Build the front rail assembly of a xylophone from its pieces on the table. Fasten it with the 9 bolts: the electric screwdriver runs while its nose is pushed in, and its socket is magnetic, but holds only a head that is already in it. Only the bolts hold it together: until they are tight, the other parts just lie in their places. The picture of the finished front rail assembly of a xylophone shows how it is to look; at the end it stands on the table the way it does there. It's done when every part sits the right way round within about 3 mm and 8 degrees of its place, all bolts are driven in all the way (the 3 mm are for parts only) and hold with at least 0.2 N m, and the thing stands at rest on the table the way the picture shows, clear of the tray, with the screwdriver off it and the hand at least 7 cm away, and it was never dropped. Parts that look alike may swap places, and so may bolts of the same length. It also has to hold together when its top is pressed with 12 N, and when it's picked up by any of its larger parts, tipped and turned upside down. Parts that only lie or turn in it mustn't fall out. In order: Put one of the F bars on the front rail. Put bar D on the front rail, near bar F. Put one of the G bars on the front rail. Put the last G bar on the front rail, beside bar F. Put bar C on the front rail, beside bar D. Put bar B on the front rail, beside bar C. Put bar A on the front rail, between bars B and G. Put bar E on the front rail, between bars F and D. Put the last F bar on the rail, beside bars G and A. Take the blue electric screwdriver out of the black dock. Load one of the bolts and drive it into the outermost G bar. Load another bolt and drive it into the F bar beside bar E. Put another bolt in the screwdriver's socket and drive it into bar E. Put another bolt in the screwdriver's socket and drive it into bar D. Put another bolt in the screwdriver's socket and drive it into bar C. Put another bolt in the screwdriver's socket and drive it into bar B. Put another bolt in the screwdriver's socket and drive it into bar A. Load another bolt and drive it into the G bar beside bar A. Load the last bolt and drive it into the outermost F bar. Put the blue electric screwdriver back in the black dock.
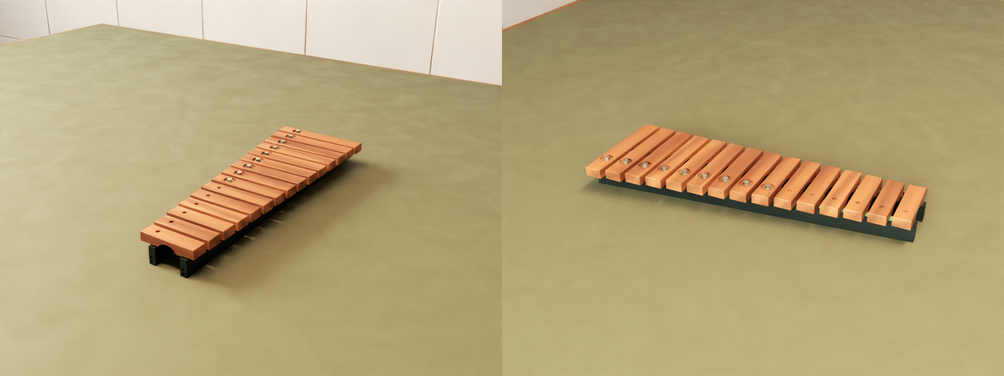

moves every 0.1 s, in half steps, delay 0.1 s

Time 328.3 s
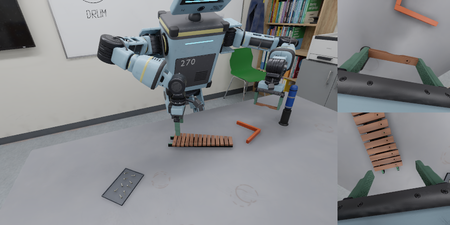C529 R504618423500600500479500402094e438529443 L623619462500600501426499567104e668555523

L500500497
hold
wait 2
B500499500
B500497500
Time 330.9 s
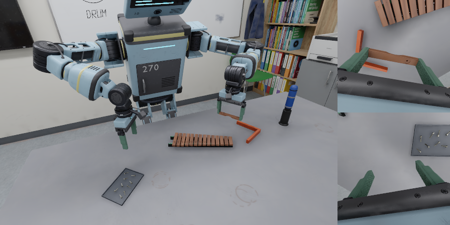C529 R446618404500600500479500402094e378529424 L565619442500600501426499567104e608555504

B500475500
B500477500
B500481500
B500485500
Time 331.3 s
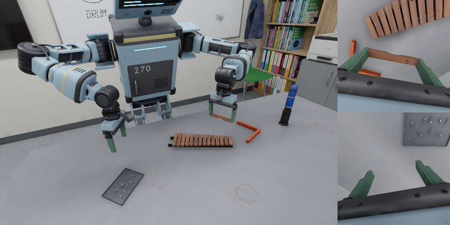C529 R436618401500600500479500402094e369529420 L555619439500600501426499567104e599555501

L502500501 B500489500
B500493500
hold
hold
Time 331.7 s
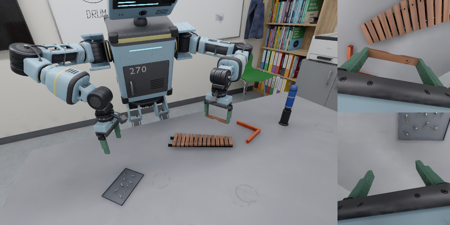C529 R432619400500600500479500402094e366529419 L551619438500600501426499567104e595555500

hold
hold
hold
hold
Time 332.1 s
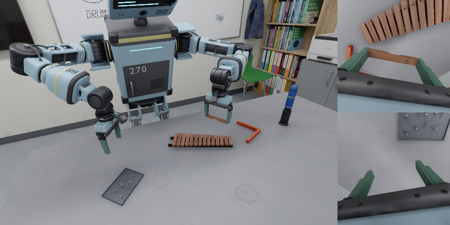C529 R433618400500600500479500402094e366529419 L551619438500600501426499567104e596555500

hold
hold
hold
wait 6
L497500500500496500500
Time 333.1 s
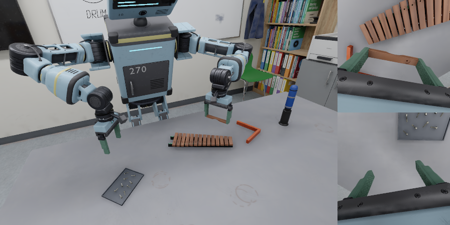C529 R432618400500600500479500402094e366529419 L551619438500600501426499567104e596555500

L490502497500490500500
L478502496500480500500
L466504495500466500500
L455504497500454500500
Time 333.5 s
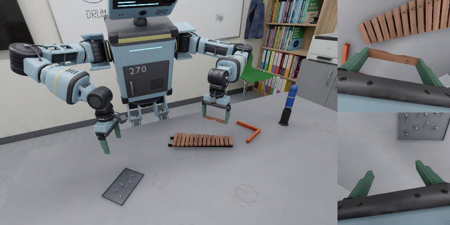C529 R432618400500600500479500402094e366529419 L547619437500600501416499555104e594556497

L445506495500444500500
L437504494500438500500
L437504494500438500500
L440502494499440502500e473512466
